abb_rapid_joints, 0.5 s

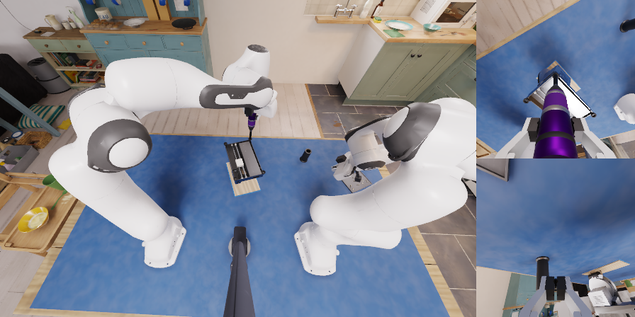R joints -19 0 -11 158 51 37 54, 390 -502 113, 20 42 -89, -79 61 11, 3. L joints 25 7 18 105 -3 68 19, 503 -39 367, 1 0 -100, -42 -91 0, 37. Camera -90 3 901, 55 2 -83, 4 -100 0
T_ROB_R: MoveAbsJ [-18.8,-0.5,-11.1,157.9,51.0,36.6,54.3], vmax, fine, tool0;
T_ROB_R: g_MoveTo 2.7;
T_ROB_L: MoveAbsJ [24.8,7.3,18.2,104.5,-2.7,68.4,18.8], vmax, fine, tool0;
T_ROB_L: g_MoveTo 36.8;

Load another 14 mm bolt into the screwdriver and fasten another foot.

T_ROB_R: MoveAbsJ [-14.2,-5.4,-8.5,159.9,66.9,54.0,42.7], vmax, fine, tool0;
T_ROB_R: g_MoveTo 6.0;
T_ROB_L: MoveAbsJ [24.8,7.4,18.2,105.0,-2.8,67.8,18.9], vmax, fine, tool0;
T_ROB_L: g_MoveTo 0.0;
